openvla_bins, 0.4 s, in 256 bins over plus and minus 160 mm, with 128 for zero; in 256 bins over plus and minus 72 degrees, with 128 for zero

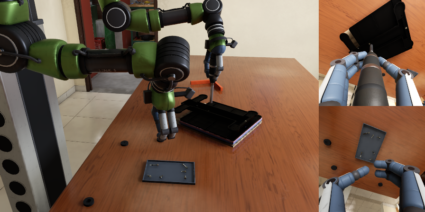R 8 78 709, 1 91 42, 32 40 -86, 9, tips 0 -14 130, 12 13 131, -12 13 131. L 203 -117 1003, -2 91 41, 23 41 -88, 20, tips 0 19 145, 12 -19 146, -12 -16 145. Base. Camera 511, -2 -91 -42

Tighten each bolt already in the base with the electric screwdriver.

128 128 128 128 128 128 19 128 128 128 128 128 128 128 128 128 124 134 136 128 128 128 10 128 128 128 128 128 128 128 128 128 128 128 128
